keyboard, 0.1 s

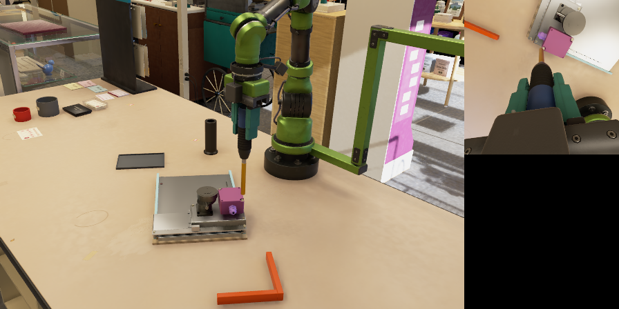R 36 394 937, 0 100 0, -66 0 75, 32. Camera 658, 1 44 90, 100 -2 0

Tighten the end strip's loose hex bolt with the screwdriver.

> d1 f5 s4 x10
